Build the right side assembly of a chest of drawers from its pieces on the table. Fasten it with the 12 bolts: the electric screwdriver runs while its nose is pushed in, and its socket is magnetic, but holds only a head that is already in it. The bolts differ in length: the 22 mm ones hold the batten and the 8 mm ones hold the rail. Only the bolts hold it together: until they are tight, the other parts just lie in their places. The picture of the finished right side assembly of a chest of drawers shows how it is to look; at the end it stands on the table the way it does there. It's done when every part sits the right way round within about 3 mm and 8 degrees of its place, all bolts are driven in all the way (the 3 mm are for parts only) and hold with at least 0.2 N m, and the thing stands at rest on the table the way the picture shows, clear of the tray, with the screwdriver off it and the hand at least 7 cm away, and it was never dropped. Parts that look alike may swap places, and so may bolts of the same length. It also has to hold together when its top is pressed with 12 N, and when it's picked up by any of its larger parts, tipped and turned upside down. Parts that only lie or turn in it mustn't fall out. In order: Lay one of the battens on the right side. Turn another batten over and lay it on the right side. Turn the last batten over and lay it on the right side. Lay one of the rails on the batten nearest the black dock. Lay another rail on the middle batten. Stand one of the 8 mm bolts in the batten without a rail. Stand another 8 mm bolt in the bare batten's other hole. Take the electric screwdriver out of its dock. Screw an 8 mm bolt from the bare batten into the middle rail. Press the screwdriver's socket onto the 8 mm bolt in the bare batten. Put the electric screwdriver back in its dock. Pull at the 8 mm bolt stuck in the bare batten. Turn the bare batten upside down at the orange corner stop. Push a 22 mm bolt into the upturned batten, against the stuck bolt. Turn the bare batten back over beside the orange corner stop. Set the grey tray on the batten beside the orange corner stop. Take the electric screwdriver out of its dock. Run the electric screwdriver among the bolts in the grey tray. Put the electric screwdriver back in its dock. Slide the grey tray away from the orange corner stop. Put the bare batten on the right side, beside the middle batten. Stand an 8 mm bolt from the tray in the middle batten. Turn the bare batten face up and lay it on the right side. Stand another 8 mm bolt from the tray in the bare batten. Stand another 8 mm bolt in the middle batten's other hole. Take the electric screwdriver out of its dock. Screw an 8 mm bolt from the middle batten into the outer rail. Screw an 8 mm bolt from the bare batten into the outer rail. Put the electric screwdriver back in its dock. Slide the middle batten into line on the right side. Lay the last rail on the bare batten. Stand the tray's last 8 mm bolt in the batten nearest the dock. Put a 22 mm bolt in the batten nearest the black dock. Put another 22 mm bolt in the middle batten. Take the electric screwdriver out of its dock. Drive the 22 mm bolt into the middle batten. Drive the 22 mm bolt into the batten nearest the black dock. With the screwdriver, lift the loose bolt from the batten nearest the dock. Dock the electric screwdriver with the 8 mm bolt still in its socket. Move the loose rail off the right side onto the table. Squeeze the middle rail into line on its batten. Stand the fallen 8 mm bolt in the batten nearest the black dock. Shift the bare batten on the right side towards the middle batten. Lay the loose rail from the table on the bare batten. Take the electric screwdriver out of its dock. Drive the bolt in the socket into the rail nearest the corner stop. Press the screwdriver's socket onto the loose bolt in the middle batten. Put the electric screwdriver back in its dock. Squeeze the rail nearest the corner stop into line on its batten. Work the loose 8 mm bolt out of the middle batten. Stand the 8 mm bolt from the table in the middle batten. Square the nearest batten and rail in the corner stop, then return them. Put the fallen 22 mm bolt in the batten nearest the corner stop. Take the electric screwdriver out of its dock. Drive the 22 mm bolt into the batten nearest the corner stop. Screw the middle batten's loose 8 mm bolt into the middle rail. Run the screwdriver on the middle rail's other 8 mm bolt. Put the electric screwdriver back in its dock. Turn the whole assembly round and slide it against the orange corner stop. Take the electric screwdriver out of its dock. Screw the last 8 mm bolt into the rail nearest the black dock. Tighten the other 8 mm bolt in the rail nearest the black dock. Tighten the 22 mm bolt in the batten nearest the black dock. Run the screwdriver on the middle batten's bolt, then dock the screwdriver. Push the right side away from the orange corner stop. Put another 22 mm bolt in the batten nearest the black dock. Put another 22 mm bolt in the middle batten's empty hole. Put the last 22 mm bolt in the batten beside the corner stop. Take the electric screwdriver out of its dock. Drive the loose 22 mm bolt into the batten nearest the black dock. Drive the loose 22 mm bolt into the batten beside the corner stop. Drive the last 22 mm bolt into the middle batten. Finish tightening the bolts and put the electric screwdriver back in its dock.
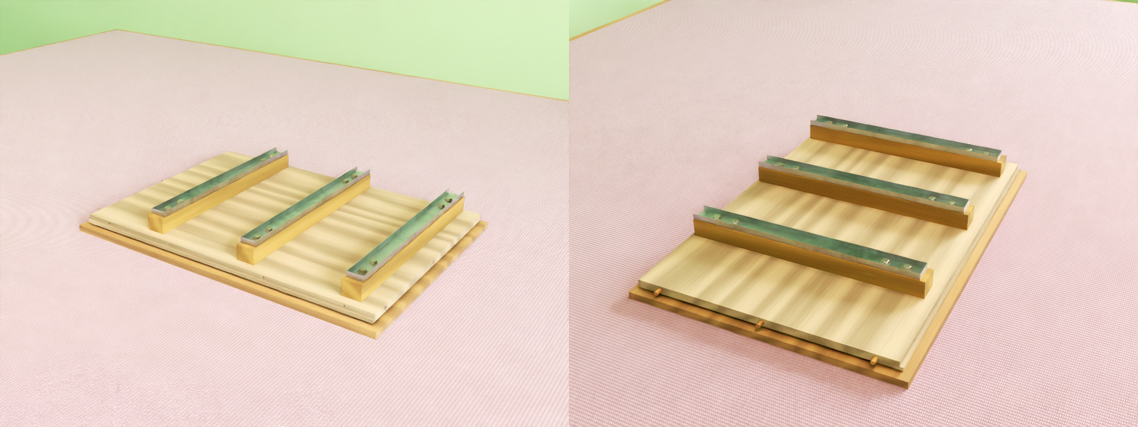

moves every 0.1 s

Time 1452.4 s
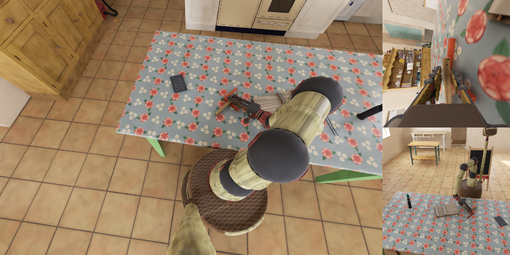C566 R569703389439531573531594486028e585584310

hold
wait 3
R500499499500500500505
hold
hold
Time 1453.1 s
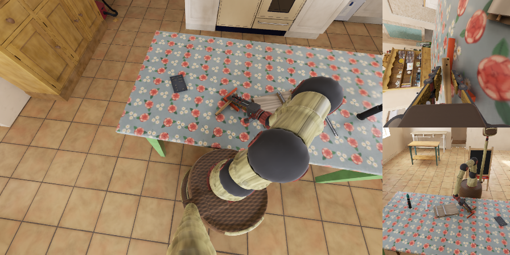C566 R569703389439531573531594486029e585585310

hold
R499498499500500499496
hold
hold
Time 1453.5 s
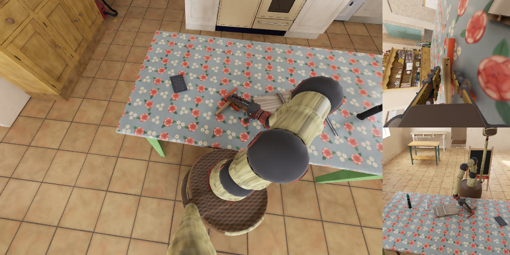C566 R569703389439532573532594486032e584584310

R500498499501500500507
hold
hold
hold
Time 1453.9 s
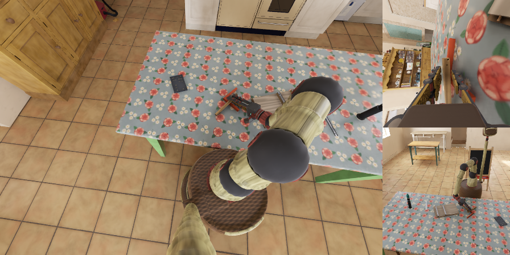C566 R569703389439531573532594486029e585584310

hold
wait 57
R500498498
R501498497
R503497495
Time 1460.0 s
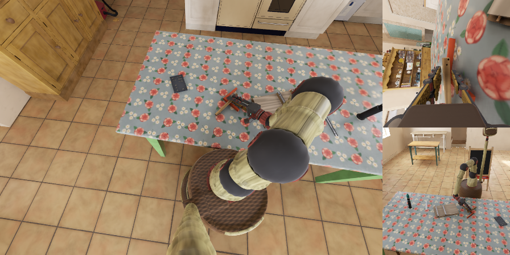C566 R570703388439531573532594486029e585584309

R504496494
R504495492
R504495492499500499500
R504495492497500498500
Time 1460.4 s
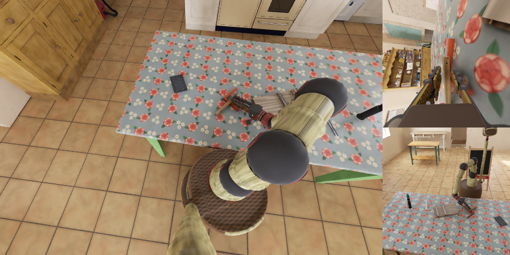C566 R572702386440532573532594486029e585583307

R504494491494500495500
R502495489491500492500
R500493489488500489500
R497493489485500486500
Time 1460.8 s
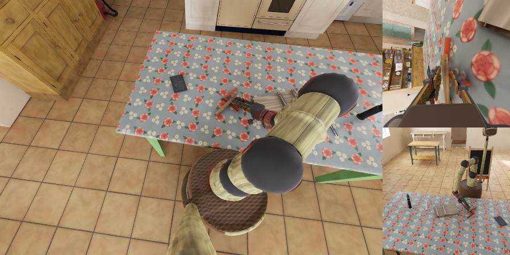C566 R573701382443544570540589477029e580573303

R495493491483501484500
R491493492482501483500
R489491496482502483500
R487490500481503482500
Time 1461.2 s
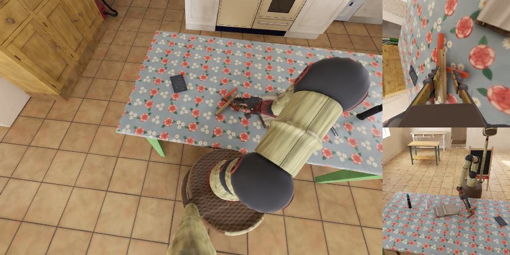C566 R571698379458571557558569457029e566557297

R486489502482504482500
R487489503484505483500
R488490502486505485500
R490492503489503489500
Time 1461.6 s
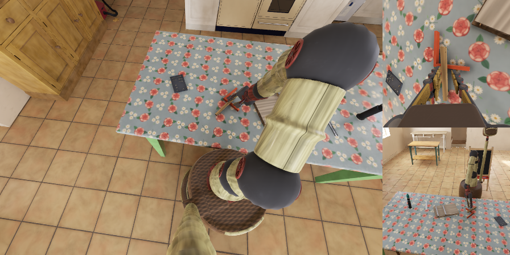C566 R566693380485592537569536437029e555543300

R492495503491502492500
R493496501492502493500
R493496501492502493500
R492496501492503493500
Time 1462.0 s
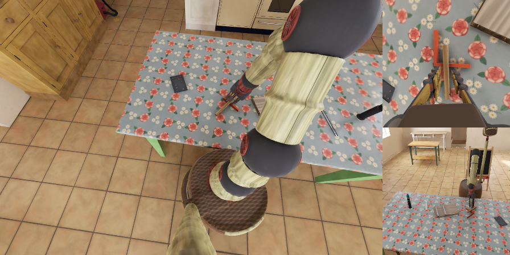C566 R562692381496596528570523432029e551536308

R492496502492503492500
R492495502491503491500
R495496501493503492500
R497497500495502494500
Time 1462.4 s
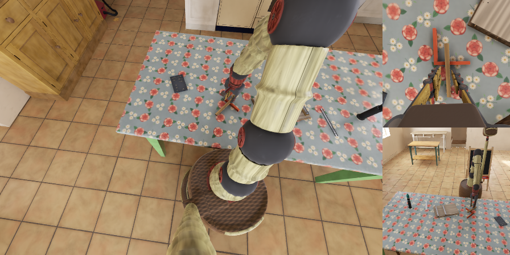C566 R559690383509598515569505427029e546536313

R498497500497501497500
hold
hold
R501499499
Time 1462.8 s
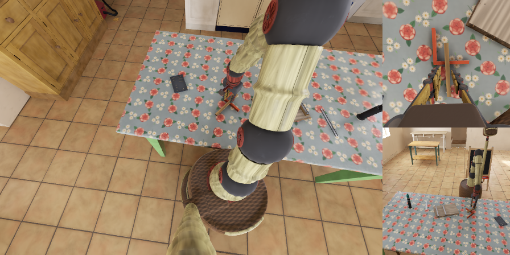C566 R558690383512599512568501427029e545537314

hold
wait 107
R500498499500500500503
R500499499500500500503
R501500501500500500503
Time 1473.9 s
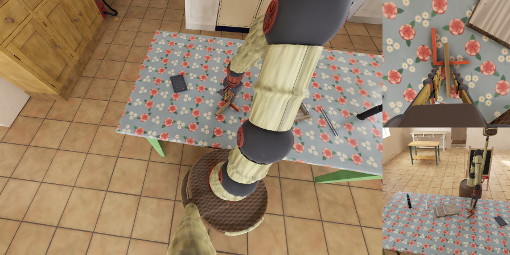C566 R558690383512599512568501427029e545537314

R504501502500500500503
R507502504500500500503
R509504506500499500494
R511505507
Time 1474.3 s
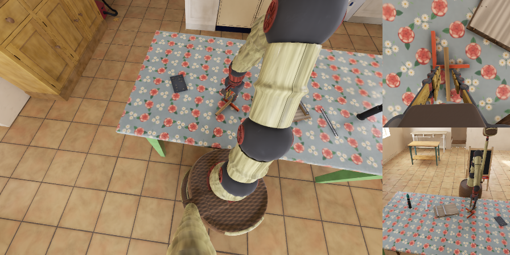C566 R562692385512599512569501427032e547538316

R512505507
R511505508501500499505
R509505507
R508504507500499500500
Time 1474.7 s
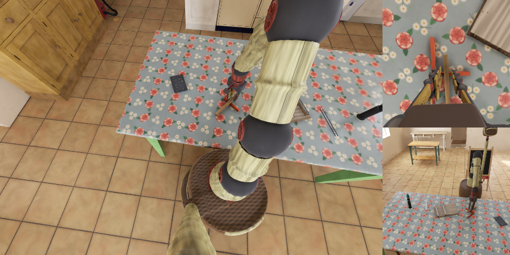C566 R566695389512598512569500427027e549541320

R506504505
R504505502
R502505500
R500504499
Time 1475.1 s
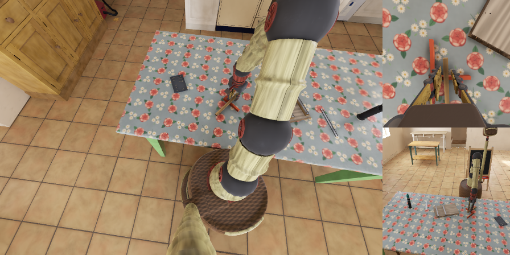C566 R568698390512599512569500428027e550543323

R500504499
R500503500
R500502500
R499501499
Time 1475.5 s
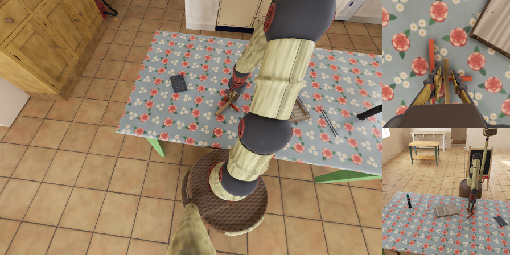C566 R568700391512599512569501428027e551544325

hold
hold
R500498499501500500473
hold
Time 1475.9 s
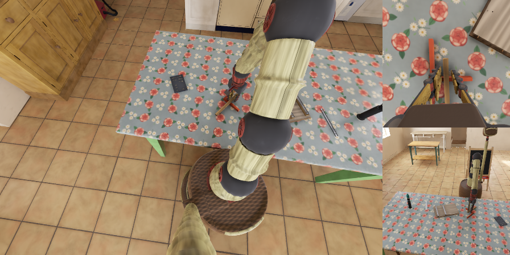C566 R568700390512599513569501428027e551544325

hold
hold
hold
hold
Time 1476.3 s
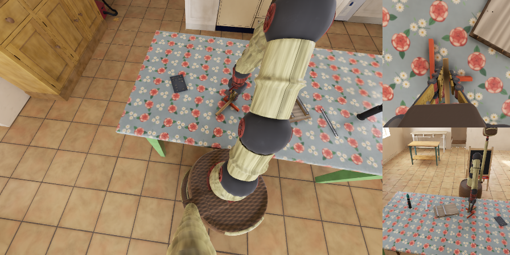C566 R568700390512599513569501428014e551544325

hold
hold
hold
hold
